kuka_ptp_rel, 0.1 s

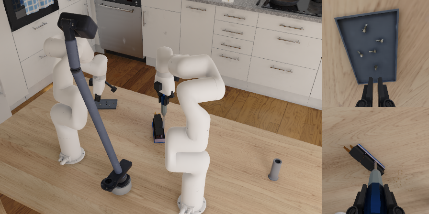R joints 24 1 18 114 0 65 56, 416 -13 238, 0 1 -100, -26 -97 -1, 29. L joints 2 13 -17 133 -11 36 -75, 482 466 58, -6 16 -98, -94 -35 0, 8. Camera -847 -647 1240, 71 37 -60, 46 -89 0

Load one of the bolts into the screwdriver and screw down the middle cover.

R: PTP_REL {A1 0.05, A2 -0.09, A3 0.04, A4 0.14, A5 0.03, A6 -0.05, A7 0.08}
R: GRIP(0.0)
L: PTP_REL {A1 -0.18, A2 1.11, A3 0.14, A4 -0.02, A5 0.20, A6 -1.07, A7 -0.03}
L: GRIP(9.0)
